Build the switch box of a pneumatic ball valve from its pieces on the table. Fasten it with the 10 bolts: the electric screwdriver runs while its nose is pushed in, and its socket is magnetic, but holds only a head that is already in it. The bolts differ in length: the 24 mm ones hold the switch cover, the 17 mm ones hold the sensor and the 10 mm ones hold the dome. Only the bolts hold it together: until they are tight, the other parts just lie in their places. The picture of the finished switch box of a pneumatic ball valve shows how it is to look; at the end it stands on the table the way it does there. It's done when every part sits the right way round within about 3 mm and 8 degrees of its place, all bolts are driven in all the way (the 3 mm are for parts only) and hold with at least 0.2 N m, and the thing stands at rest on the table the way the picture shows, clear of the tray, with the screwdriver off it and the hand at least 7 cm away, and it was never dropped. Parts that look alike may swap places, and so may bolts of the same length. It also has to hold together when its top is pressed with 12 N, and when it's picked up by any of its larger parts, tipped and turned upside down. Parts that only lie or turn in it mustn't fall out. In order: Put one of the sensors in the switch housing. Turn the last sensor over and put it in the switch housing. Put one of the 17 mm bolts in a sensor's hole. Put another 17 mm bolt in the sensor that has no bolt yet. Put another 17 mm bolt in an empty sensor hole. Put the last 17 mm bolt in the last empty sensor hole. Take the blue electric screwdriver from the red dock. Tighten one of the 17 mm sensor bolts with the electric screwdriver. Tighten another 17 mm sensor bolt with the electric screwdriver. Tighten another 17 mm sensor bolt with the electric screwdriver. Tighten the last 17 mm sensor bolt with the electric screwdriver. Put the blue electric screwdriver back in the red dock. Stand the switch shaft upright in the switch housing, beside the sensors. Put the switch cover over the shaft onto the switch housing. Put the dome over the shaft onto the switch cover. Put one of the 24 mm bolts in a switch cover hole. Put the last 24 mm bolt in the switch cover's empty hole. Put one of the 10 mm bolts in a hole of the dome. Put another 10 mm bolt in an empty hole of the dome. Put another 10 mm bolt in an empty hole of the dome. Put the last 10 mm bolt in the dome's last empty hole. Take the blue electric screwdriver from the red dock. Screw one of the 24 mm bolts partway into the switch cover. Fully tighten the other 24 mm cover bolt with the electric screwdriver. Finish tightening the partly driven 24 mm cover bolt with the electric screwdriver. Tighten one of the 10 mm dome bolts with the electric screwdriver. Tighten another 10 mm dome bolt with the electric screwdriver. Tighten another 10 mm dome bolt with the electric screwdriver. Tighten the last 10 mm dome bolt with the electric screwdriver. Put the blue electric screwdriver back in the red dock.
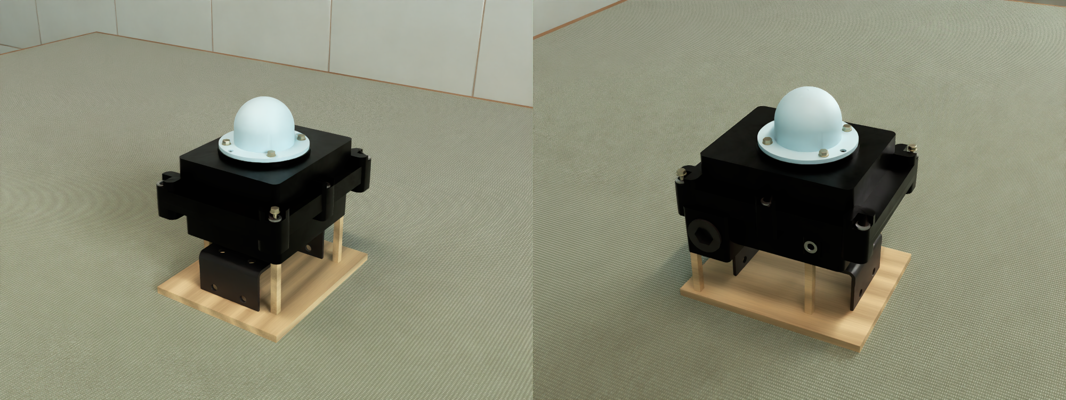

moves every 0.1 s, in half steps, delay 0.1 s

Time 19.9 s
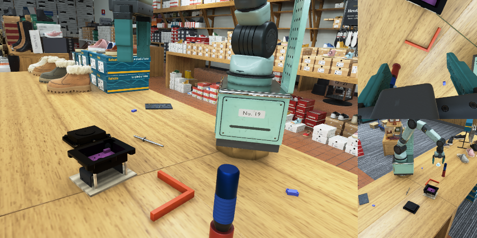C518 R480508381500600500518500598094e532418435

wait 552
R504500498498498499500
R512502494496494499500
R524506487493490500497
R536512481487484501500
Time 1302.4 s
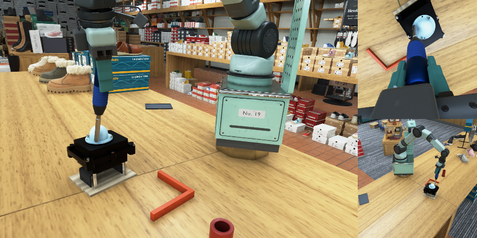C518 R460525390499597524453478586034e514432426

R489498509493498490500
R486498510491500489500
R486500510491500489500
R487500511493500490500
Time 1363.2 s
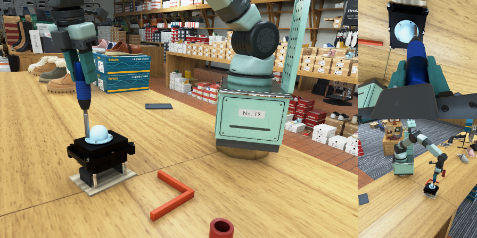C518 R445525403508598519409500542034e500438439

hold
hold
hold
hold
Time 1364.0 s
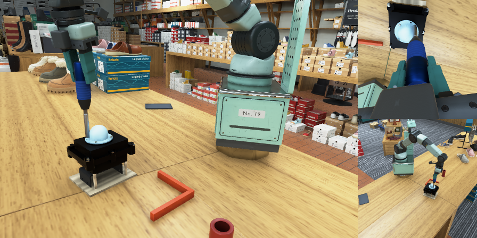C518 R445525403508598519409500542034e500438439

R499490502
R500486500
R498484496
R498486489
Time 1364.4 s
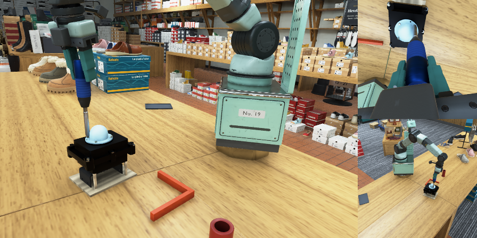C518 R445523403508598519409500542034e500438439

R500488483
R503490478
R511494474
R521498471
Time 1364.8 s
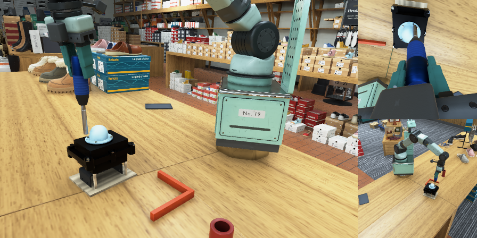C518 R445521399508598519409500542034e500439438

R529498474500500503500
R533498482
R537498489501498506500
R540498496501498508500
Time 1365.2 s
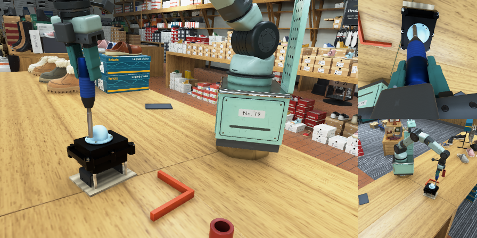C518 R451521394507598519409498542034e503437435

R542498500500500510500
R540500506501500513500
R539500511501500513500
R537500514501500513500
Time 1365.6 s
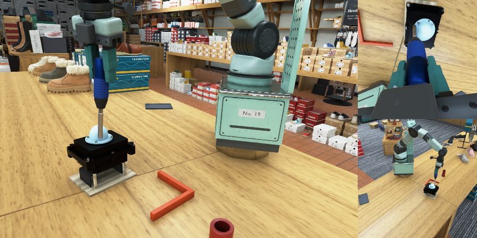C518 R460522395498598520410490541034e511429436

R534500517502500514500
R533502519502500514500
R527502517501500513500
R520502514500500510500
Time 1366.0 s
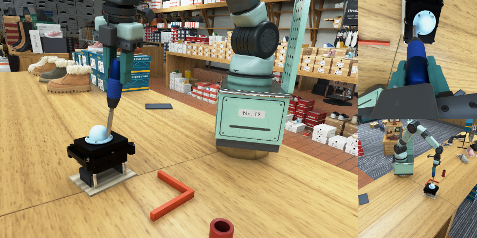C518 R467522398488597520411480541034e519423438

R512502511501500508500
R507502507
hold
hold
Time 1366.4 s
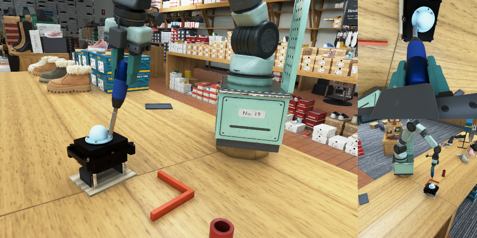C518 R469523400483596521412476541034e523420439

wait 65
R499500502
R500500503
R501502506
R503502507
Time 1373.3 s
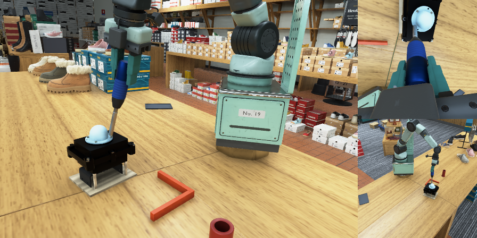C518 R469523401484596521412476541034e523420439

R501504508
R501502506
R499502504
hold
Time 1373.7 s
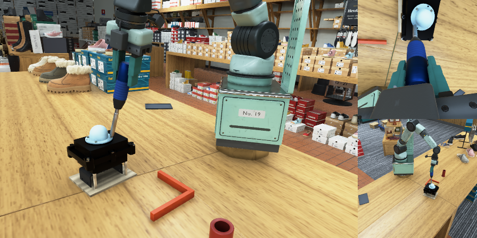C518 R469524402484596521412476541034e523420440

R500500500
R500500500
R498502499
hold
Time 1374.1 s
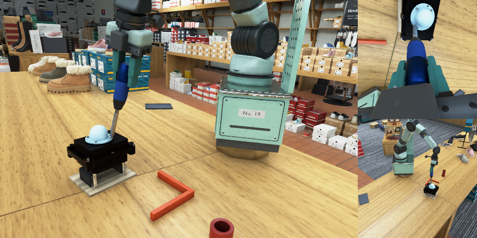C518 R469525403484596521412476541034e523420440

R500500500
hold
R500500500
R500502500
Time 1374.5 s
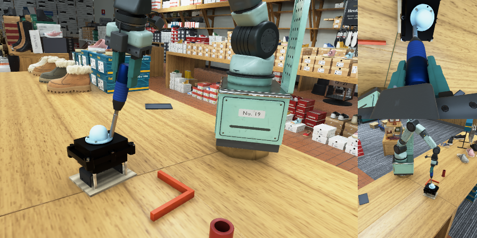C518 R469525403483596521412476541034e523420439

hold
hold
R500502500500500500500
hold
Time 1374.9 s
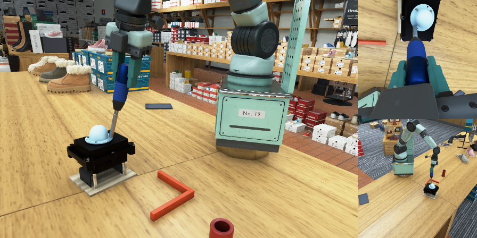C518 R469525402483596521412476541034e523420439

R500500500
hold
hold
hold
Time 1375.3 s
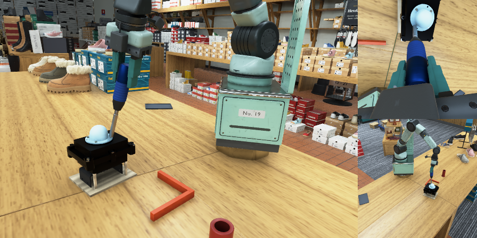C518 R469525402483596521412476541034e523420439

hold
hold
hold
R501502498
hold
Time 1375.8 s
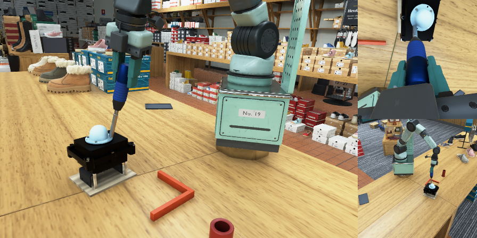C518 R469525402483596521412476541034e523420439

R502500501
R500500503
hold
R499500502
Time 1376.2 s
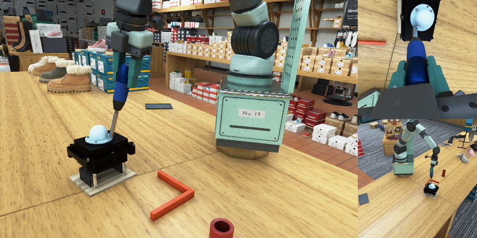C518 R469525403483596521412475541034e523420439

hold
R498500499
hold
hold
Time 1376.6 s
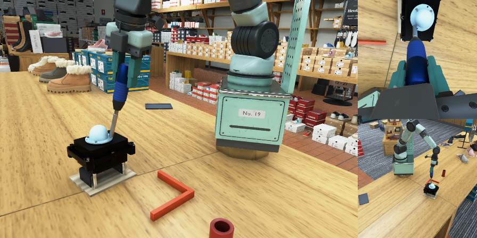C518 R469525403483596521412476541034e523420440

hold
R500500500500504500500
R500500500497508500500
R501500498497514500500
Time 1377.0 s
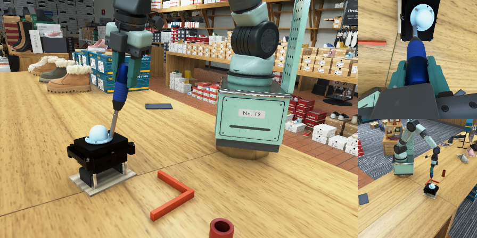C518 R469525402483596521413476542034e523420439

R501500498496518502500
R503500500494518501500
R502500501494518501500
R502502501496518499500
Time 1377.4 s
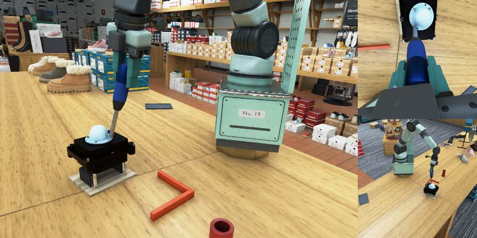C518 R469525402485597520418477553034e523420439

R502500501496520499500
R502500501496520499500
R500500500496520499500
R500500500496520499500
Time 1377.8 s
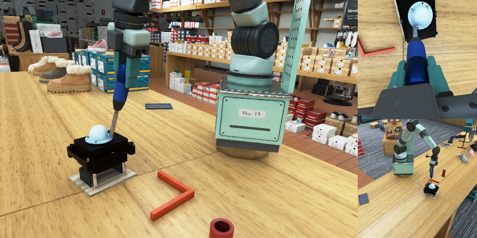C518 R469525402487598518427479565034e523420440

R500502500496522499500
R501502498494524501500
R501500498493528500500
R501500498493528500500
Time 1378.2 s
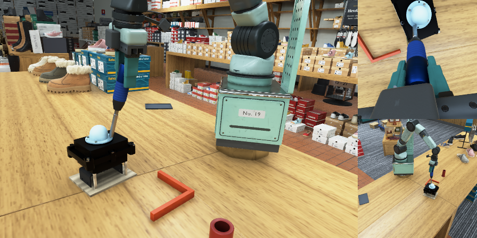C518 R470525402490598515440482578034e523420440

R500500500494524501500
R500500500497516500500
R500500500
hold
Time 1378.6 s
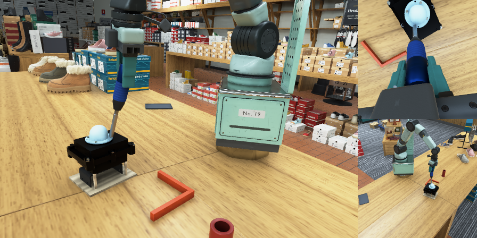C518 R470525402492599513453485587034e523420440

R500502500
hold
hold
hold
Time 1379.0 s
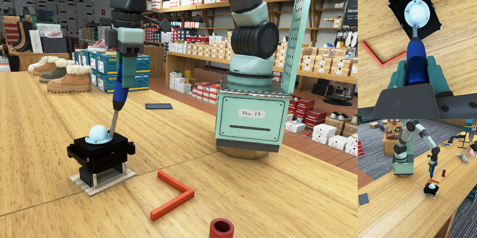C518 R470525402492599513453485587034e523420440

hold
hold
hold
hold
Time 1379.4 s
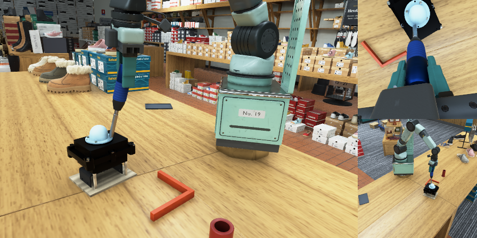C518 R470525402492599513453485587034e523420440

hold
hold
hold
hold
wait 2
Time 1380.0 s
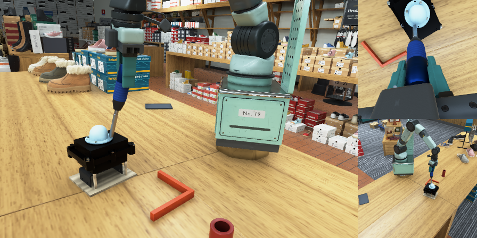C518 R470525402492599513453485587034e523420440

hold
hold
hold
hold
hold
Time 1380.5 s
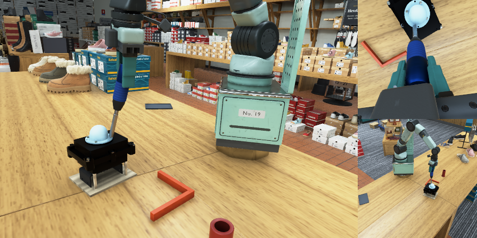C518 R470525402492599513453485587034e523420440

hold
hold
hold
hold
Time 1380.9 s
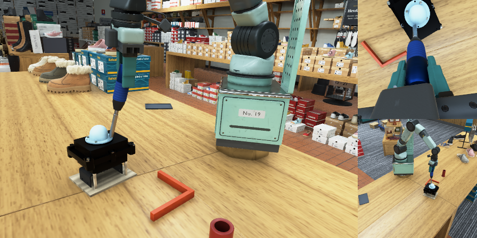C518 R470525402492599513453485587034e523420440

hold
hold
hold
hold
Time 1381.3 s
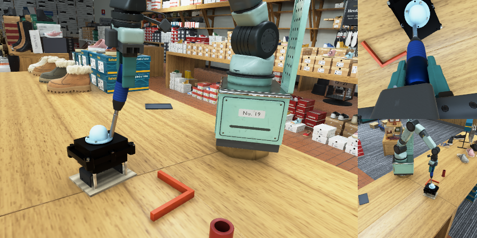C518 R470525402492599513453485587034e523420440

hold
hold
hold
hold
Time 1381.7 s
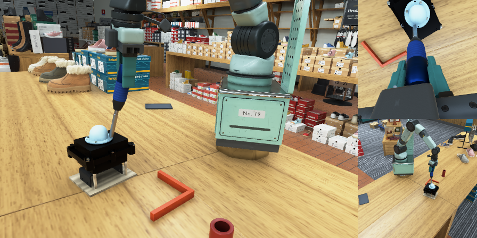C518 R470525402492599513453485587034e523420440

hold
hold
hold
hold
hold
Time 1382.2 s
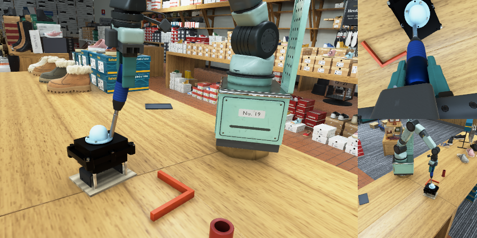C518 R470525402492599513453485587034e523420440

hold
hold
R499502502500500497500
R493500503499500494500
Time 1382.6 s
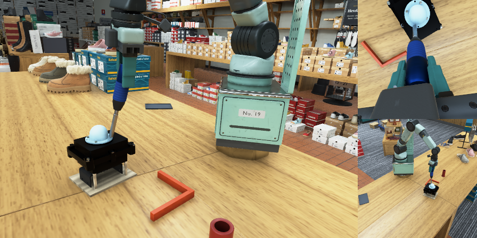C518 R470525402492599513453485587034e523420440

R489498502499500492500
R486498502500500490500
R484498501499500487500
R484500501499500487500
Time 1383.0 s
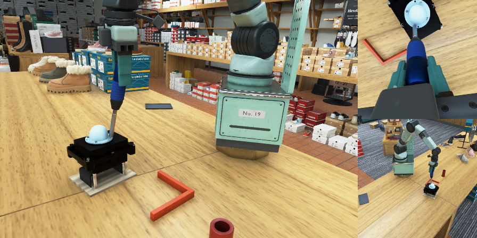C518 R467525402498599512452489587034e520421440

R484500501498500489500
R484500501499500487500
R483500503499500487500
R486500502498500489500
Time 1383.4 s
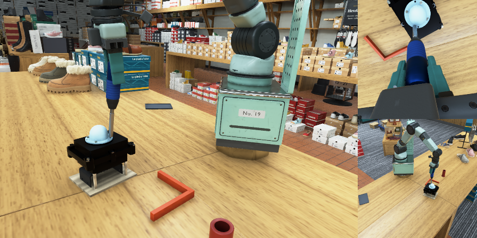C518 R464524402508599511451494587034e515425441

R486498502498500489500
R484498501499500487500
R487498501500500490500
R494500501499500494500
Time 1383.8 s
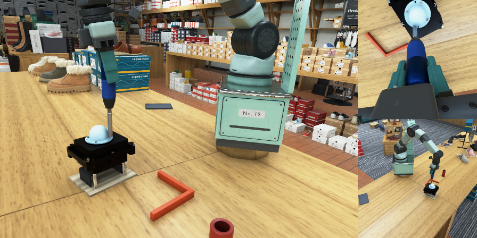C518 R460524403516598510451499587034e510428441

R499500502
R499498502501500498500
hold
R499500502
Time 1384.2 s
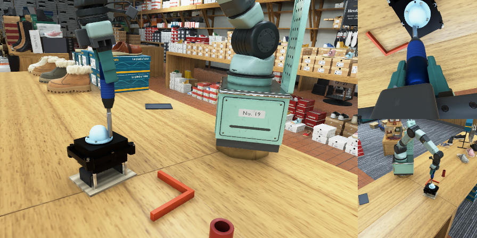C518 R460524403517598510451500587034e508429441

hold
R500500500
hold
hold
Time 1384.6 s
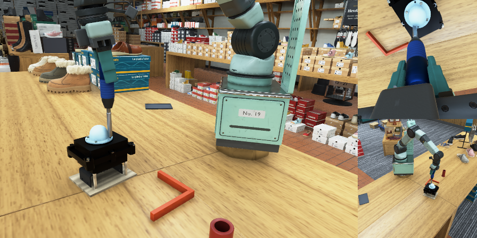C518 R460524403517598510451500587034e508430441

R500500500
hold
hold
R502498501
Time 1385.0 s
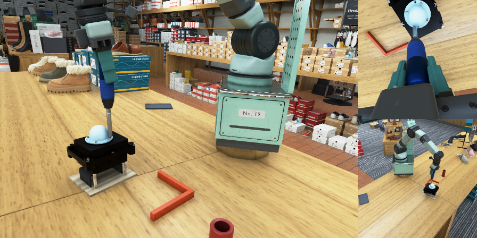C518 R460524403517598510451500587034e508430441

hold
hold
R500500500
hold
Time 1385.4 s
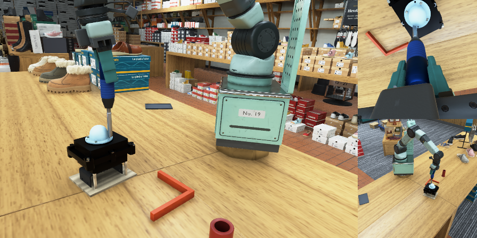C518 R460524403517598510451500587034e508430441

hold
hold
hold
hold
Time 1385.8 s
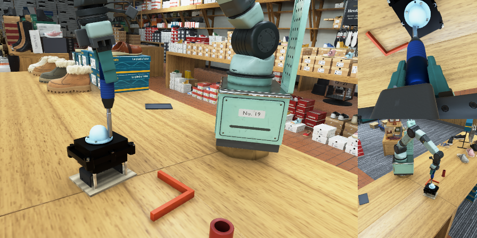C518 R460524403517598510451500587034e508430441

hold
hold
hold
hold
hold
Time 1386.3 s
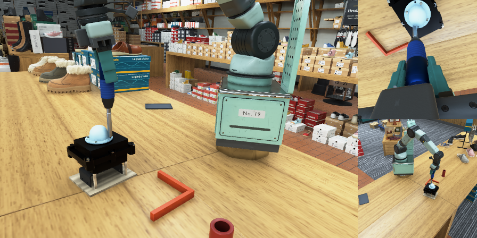C518 R460524403517598510451500587034e508430441

hold
hold
hold
hold
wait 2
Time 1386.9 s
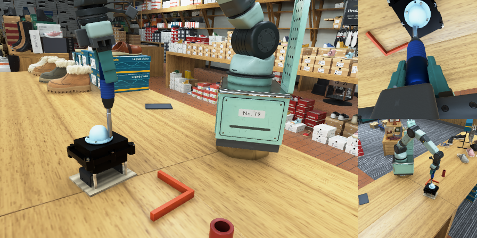C518 R460524403517598510451500587034e508430441

hold
hold
hold
hold
hold
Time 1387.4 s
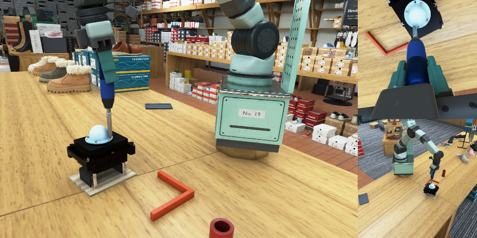C518 R460524403517598510451500587034e508430441

hold
hold
hold
hold
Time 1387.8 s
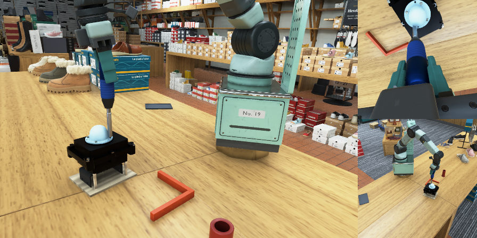C518 R460524403517598510451500587034e508430441

hold
hold
hold
hold
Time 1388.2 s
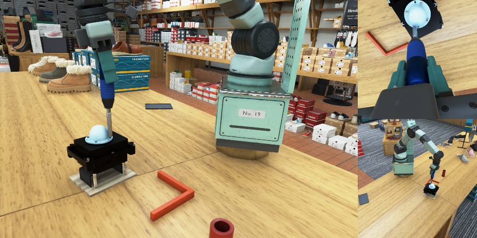C518 R460524403517598510451500587034e508430441

hold
hold
hold
hold
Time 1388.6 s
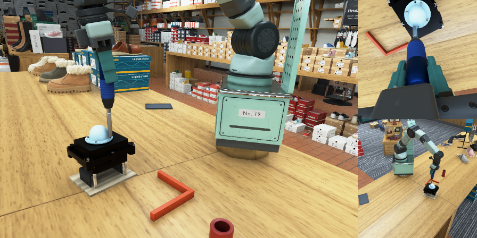C518 R460524403517598510451500587034e508430441

hold
hold
hold
hold
hold
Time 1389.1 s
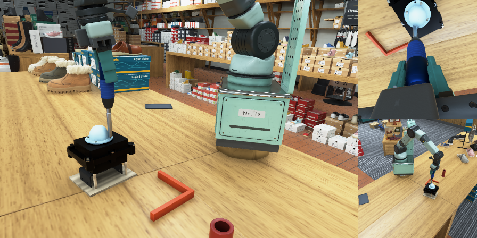C518 R460524403517598510451500587034e508430441

hold
hold
hold
hold
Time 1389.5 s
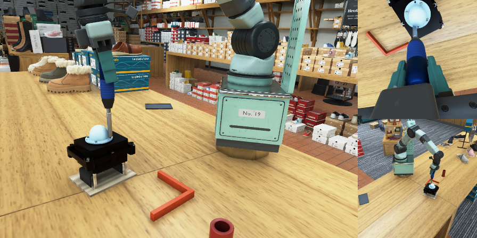C518 R460524403517598510451500587034e508430441

hold
R500502500
hold
hold
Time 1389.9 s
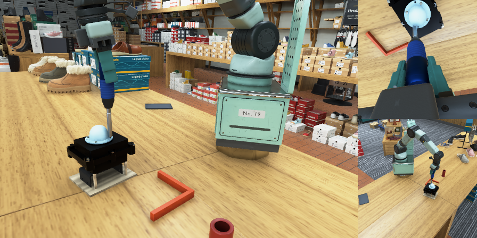C518 R460524403517598510451500587034e508430441

hold
R500504500
R502506501
R502506501
R502506501
